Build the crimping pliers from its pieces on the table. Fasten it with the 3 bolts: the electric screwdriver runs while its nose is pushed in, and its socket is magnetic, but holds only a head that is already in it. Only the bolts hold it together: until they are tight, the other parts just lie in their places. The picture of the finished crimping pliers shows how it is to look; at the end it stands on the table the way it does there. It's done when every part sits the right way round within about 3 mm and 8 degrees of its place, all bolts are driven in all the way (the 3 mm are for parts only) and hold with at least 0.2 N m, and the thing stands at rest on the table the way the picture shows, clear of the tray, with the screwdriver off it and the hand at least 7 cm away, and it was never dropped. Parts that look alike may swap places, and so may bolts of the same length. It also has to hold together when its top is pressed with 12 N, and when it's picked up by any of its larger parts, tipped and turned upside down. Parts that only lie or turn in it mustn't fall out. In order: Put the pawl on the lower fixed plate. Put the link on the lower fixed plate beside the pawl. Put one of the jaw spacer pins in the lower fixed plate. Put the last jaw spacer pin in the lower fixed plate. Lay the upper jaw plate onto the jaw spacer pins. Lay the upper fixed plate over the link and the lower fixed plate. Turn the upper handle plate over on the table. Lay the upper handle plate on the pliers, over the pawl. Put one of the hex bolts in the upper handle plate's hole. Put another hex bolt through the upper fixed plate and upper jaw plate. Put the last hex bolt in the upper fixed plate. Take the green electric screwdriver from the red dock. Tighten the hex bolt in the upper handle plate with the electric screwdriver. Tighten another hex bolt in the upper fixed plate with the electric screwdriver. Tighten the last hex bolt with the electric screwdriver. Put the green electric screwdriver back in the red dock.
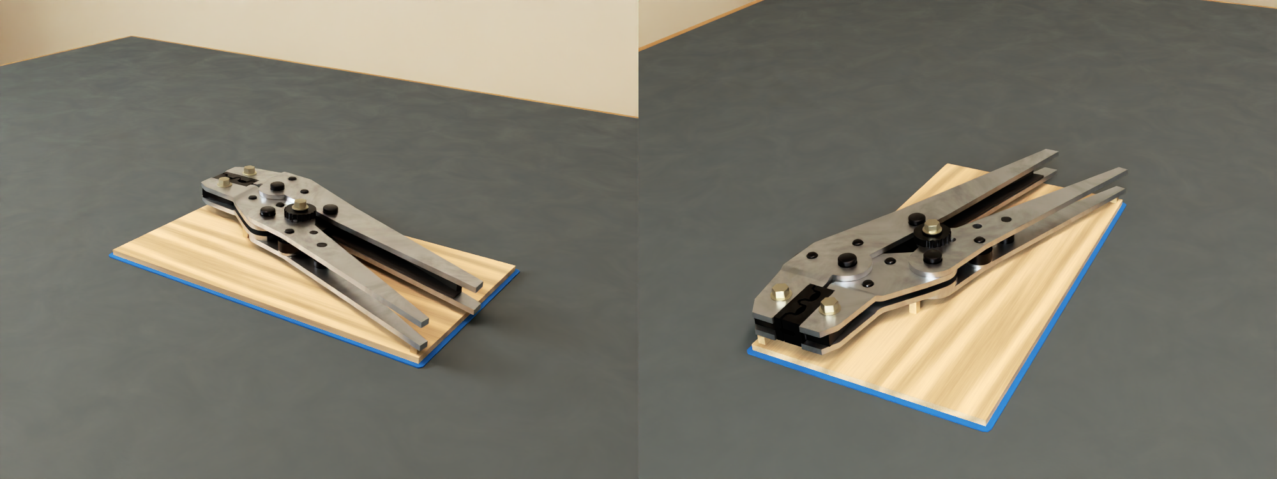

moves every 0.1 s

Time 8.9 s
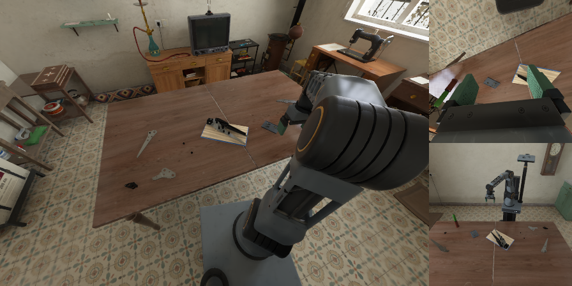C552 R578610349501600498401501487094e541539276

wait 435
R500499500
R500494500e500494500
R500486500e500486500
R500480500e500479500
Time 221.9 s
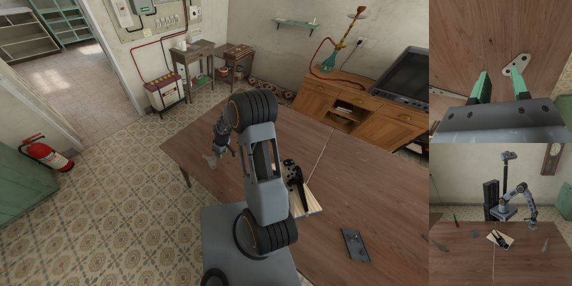C552 R505677367502600499439501421039e520560317

R453504513500495501500
R459505511500496501500
R467508508500497500500
R475513506500497500500
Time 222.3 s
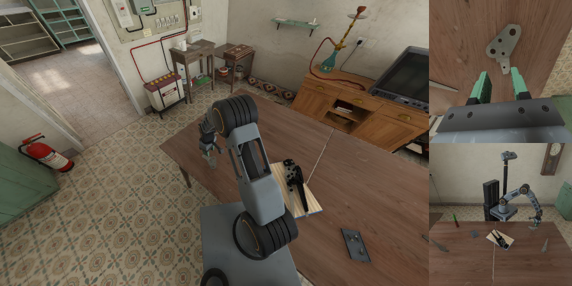C552 R490678371502600499443500418039e511566319

R483516504
R492516502500499501500
R497514501
R499511500
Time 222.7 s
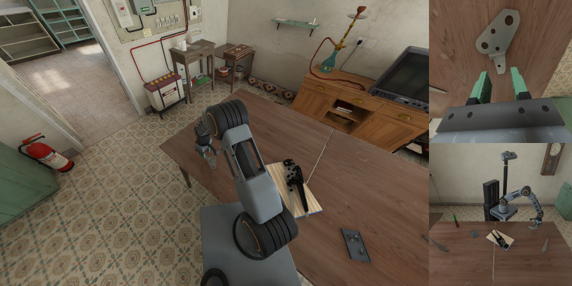C552 R483685372502600499446500416039e508571322

R499506500
R499502500
hold
hold
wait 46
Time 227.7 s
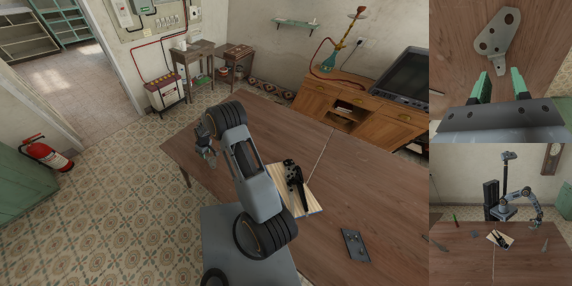C552 R483687372501600499446500416039e507572323

R500502500
R500505500
R500509500500501500500
R500511501
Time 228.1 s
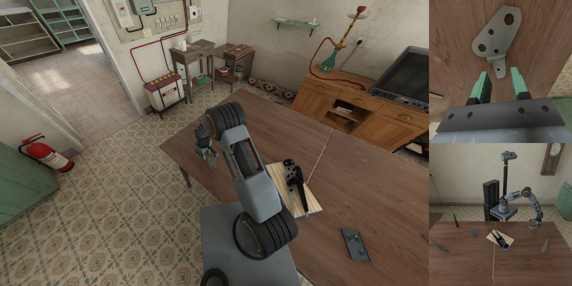C552 R483689372501600499445500416039e507574324

R499513501500501500500
R499514501500501500500
R500512500500501500500
R500509500
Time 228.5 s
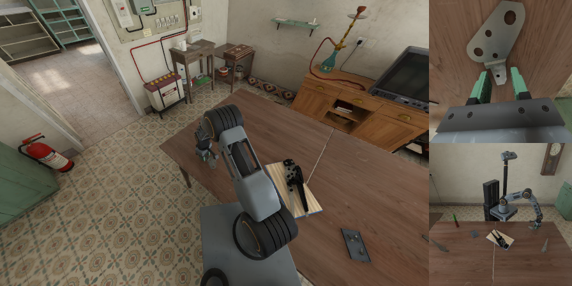C552 R483695372502600499444500417039e506578326

R500505500
R500503500500500500461
R500502500
hold
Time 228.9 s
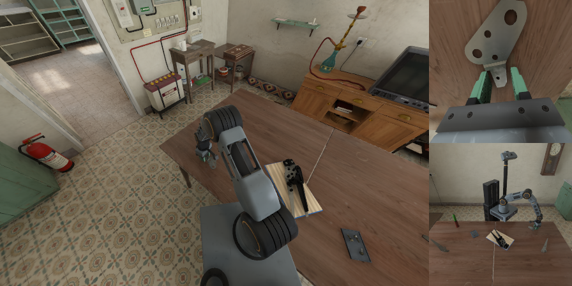C552 R483696372501600499444500417039e506579327

hold
hold
hold
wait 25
R500498500
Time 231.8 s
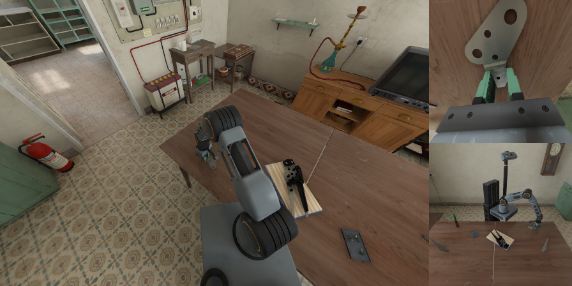C552 R483696372501600499444500417025e506579327

R500495500
R500488501
R501481501
R503474500500501500500
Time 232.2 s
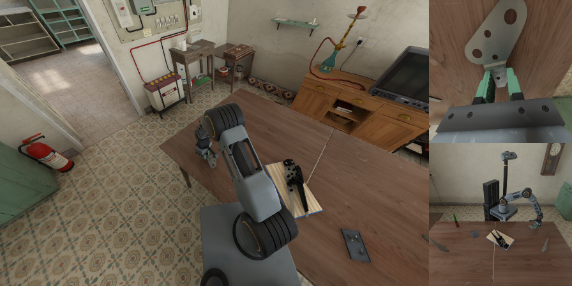C552 R483691373501600499444500417025e506576325

R508471499
R516472498500503499500
R525475496500505499500
R536482494500507500500
